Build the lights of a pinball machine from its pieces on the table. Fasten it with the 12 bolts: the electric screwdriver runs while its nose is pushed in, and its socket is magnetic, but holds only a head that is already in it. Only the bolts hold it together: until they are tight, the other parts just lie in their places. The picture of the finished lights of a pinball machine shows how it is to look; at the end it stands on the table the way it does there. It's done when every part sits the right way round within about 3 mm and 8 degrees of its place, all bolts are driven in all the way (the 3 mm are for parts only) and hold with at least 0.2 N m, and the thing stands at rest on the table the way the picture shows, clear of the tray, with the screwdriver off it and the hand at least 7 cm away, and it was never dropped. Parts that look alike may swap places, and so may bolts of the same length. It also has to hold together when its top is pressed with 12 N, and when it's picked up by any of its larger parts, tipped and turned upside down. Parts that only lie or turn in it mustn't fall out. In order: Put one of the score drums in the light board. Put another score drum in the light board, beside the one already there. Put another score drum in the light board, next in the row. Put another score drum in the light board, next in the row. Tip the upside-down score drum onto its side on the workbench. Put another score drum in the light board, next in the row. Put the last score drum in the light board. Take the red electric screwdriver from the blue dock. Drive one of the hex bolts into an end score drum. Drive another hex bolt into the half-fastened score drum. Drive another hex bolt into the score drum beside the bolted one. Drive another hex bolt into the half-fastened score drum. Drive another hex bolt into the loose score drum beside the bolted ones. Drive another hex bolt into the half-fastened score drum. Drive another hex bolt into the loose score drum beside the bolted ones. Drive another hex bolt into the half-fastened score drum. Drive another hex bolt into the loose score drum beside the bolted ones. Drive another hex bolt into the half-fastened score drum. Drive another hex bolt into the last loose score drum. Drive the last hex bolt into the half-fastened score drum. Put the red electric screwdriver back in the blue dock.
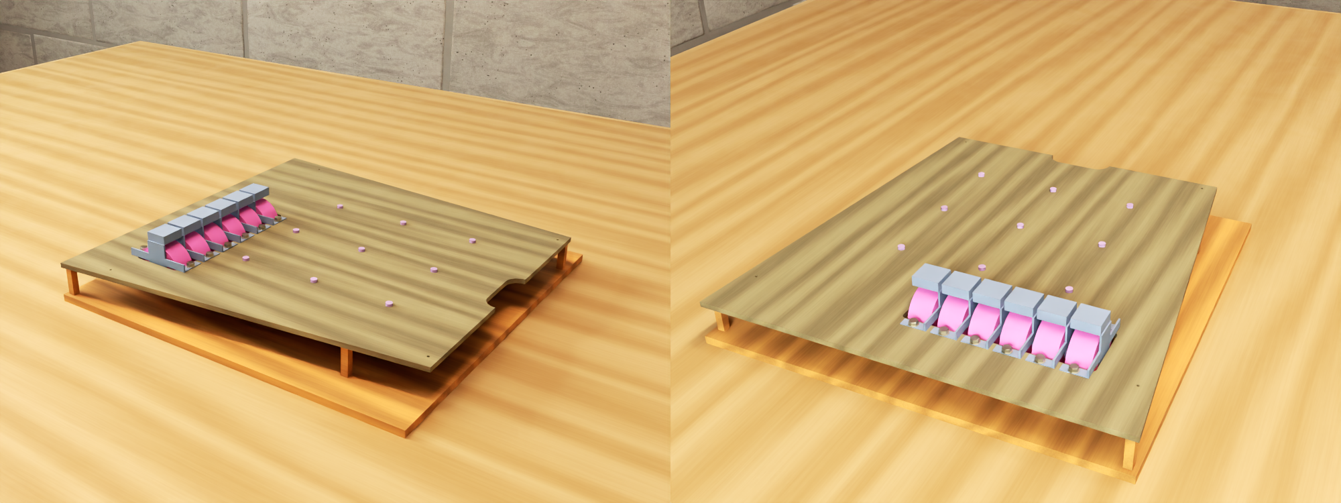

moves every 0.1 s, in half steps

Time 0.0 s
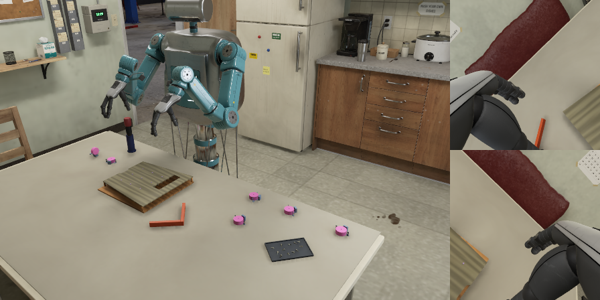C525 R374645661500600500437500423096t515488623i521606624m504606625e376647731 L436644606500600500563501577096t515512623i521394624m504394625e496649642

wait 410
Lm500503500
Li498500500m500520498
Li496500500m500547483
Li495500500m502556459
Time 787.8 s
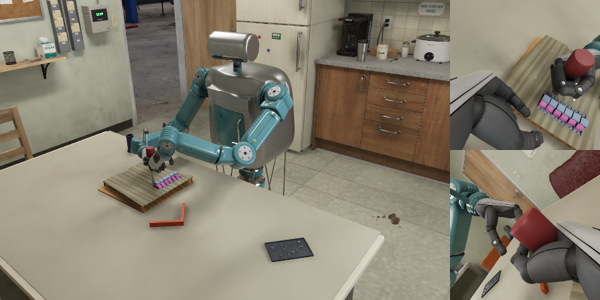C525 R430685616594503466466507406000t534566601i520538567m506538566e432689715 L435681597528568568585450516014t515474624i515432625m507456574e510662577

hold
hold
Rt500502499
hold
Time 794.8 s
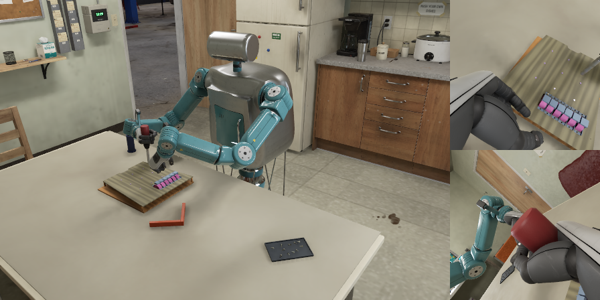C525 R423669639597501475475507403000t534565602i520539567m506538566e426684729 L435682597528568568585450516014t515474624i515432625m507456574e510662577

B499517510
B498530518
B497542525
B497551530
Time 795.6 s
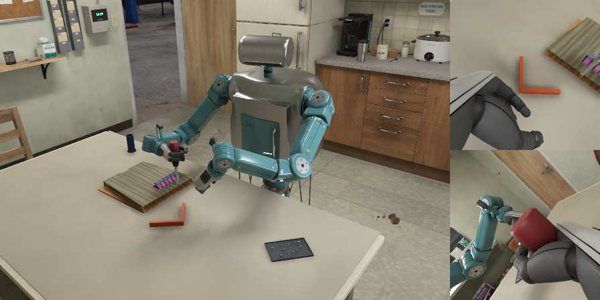C525 R464669593600501493493507401000t534565602i520539567m506538566e449684687 L484682554515568572581450530014t515474624i515432625m507456574e556662550

R498500500500500502500t500502499 B496553532
B497545528
R498498502 B498536522
B498524515
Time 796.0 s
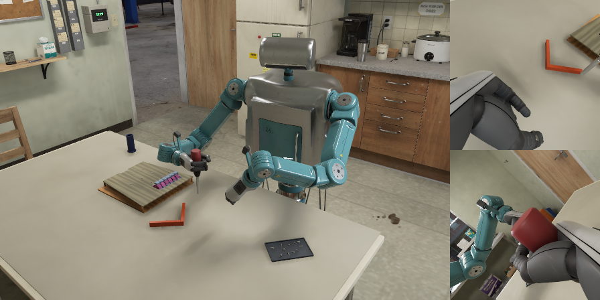C525 R485668575600502501501507400000t535565602i521538567m506538566e464684665 L508682538509568573578450537014t515474624i515432625m507456574e583662538

Rm499508493 B499512507
B501507504
Ri501508490 B504513508
B506526516
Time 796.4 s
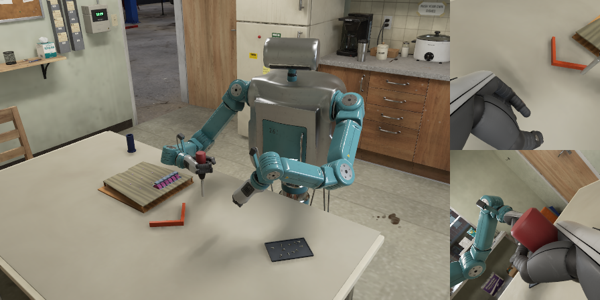C525 R490669570600501503503507400000t535565602i520538567m505538566e468684659 L514681533508568573577450538014t515474624i515432625m507456574e590662535

B508539524
B510549530
Rm501508492 B511556534
B511560536
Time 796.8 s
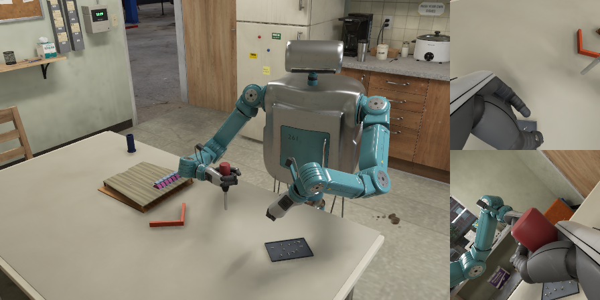C525 R514669546599501513512507401000t535565602i520538567m505538566e482684636 L541682512501568573573450546014t515474624i515432625m507456574e614662523

B511560536
B511558535
B511553533
Rt499503498 B509545528
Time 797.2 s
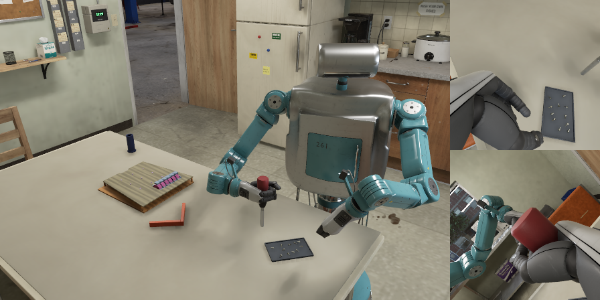C525 R544668523597501523523507403000t535565602i520538567m506538565e503684607 L575682491493568573568450553014t515474624i515432625m507456574e647662509

B507535522
B505524515
B503511507
Rm500508493
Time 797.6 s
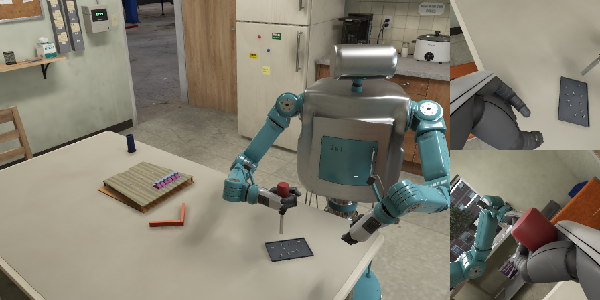C525 R556668515596502527527507404000t535565602i520538567m506538566e513684595 L587682485490568573566450556014t515474624i515432625m507456574e661662505

hold
hold
hold
hold
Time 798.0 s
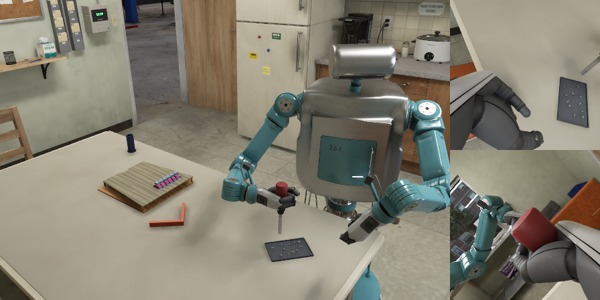C525 R555668516596501527526507404000t535565602i520538567m506538566e513684596 L586682485490568573566450556014t515474624i515432625m507456574e661662505

Ri501509490
hold
R500500500
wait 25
Rt499503499m499508492
hold
hold
hold
hold
Rm501508492
Rt499504497
hold
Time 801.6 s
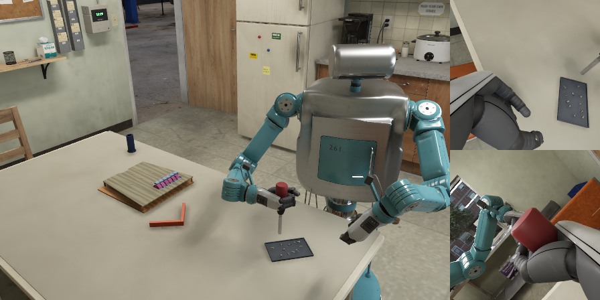C525 R555669516596501527526507404000t534565602i520539567m505538566e513684596 L586682485490568573566450556014t515474624i515432625m507456574e661662505

Rm500509492
hold
hold
Rm500508493
hold
hold
Rt499503498m500509492
hold
Rm500508492
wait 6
Ri502508490
Rm501508493
hold
Rm501509492
Rm500509492
hold
hold
Rm500508492
hold
Ri501508490m500509492
hold
hold
Rm500508493
hold
hold
hold
Rt499503497
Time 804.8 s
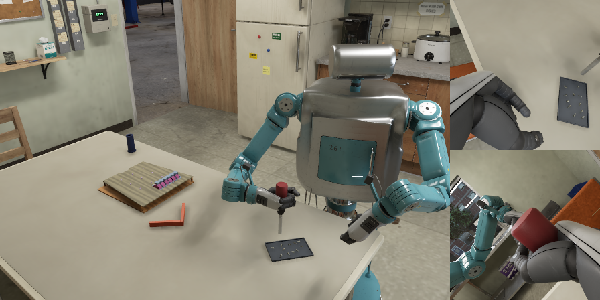C525 R555669516596501527526507404000t534566601i520539567m506538566e513684596 L586682485490568573566450556014t515474624i515432625m507456574e661662505

hold
hold
hold
hold
Rt499502499
hold
hold
Ri501509490
hold
hold
hold
Rt500502499
hold
hold
hold
Rt499502499
Rm500508492
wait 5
Re481486505
Re461470511
Re453462510
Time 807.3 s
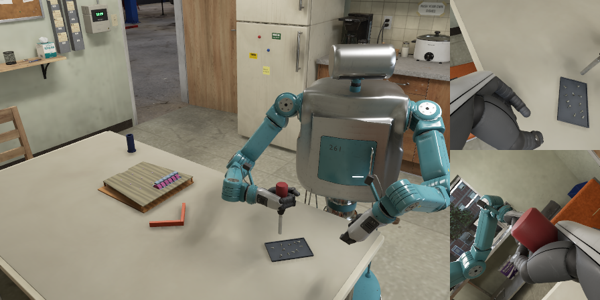C525 R555669516596501527527507404000t534565602i520539567m505538566e509681597 L586682485490568573566450556014t515474624i515432625m507456574e661662505

R500498500e457460507
Re459458507
Re464460504
hold
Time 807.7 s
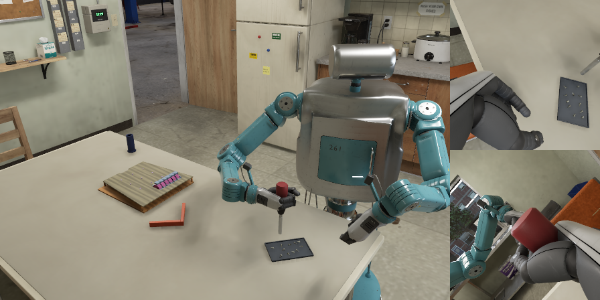C525 R555669516596501527527507404000t534565602i520539567m505538566e500673598 L586682485490568573566450556014t515474624i515432625m507456574e661662505

hold
R500500500
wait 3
Rt500503499
hold
R500510502500496502500
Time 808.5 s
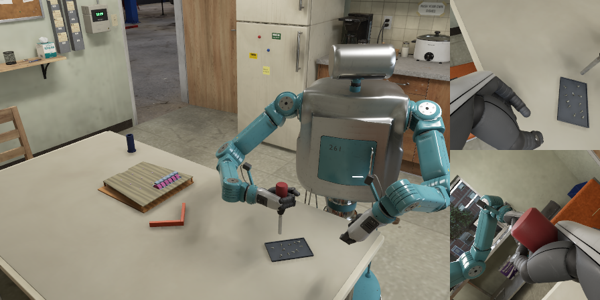C525 R555669516596501527526507404000t535565602i520539567m505538566e500672598 L586682485490568573566450556014t515474624i515432625m507456574e661662505

R502536502500486502500
R502560502500480500500
R504576501500476500500e527514455
R504570501500480502500
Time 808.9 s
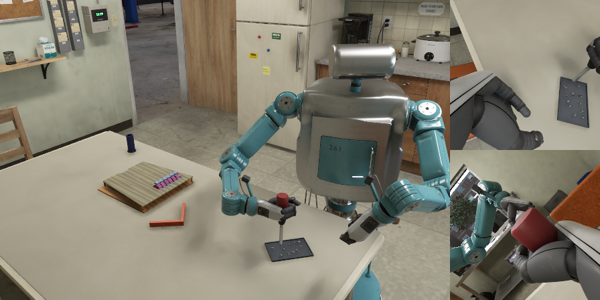C525 R555680516592501539539508408000t535565603i520539567m505538565e504675592 L586682485490568573566450556014t515474624i515432625m507456574e661662505

R502550502t499503497
R500530502498496502500
R498516502
R498506500
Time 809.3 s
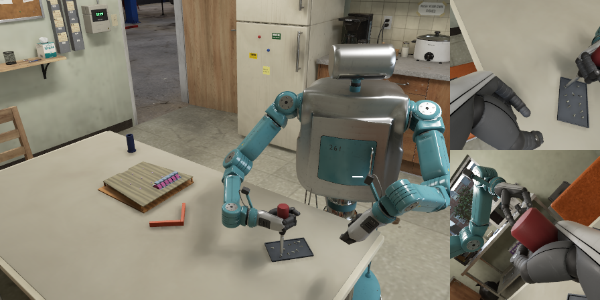C525 R555688517590501543543508410000t535566601i520539567m505538565e507677588 L586682485490568573566450556014t515474624i515432625m507456574e661662505

R500502500
hold
hold
hold
Rt499502499
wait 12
Ri502508490
hold
hold
Rm500508493
hold
hold
hold
hold
hold
hold
hold
hold
hold
hold
Ri501509491
Rt499502499
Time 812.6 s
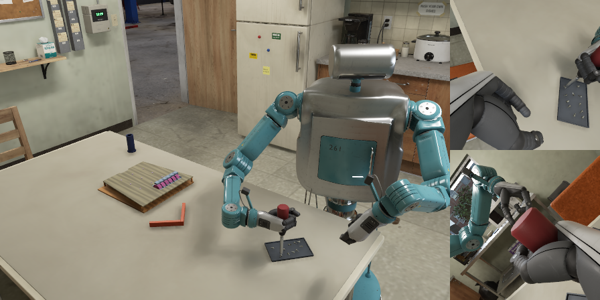C525 R555688517590501543543508410000t535565602i520539567m505539566e507677588 L586682485490568573566450556014t515474624i515432625m507456574e661662505

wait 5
Rm500508492
hold
Ri501508490
hold
hold
R500504500
R500510500
R500512500
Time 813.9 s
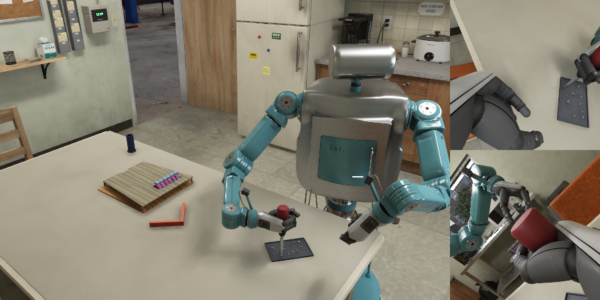C525 R555690517590501543543508410000t534565602i520539567m505538566e508677588 L586682485490568573566450556014t515474624i515432625m507456574e661662505

R500510500
R500506500
hold
hold
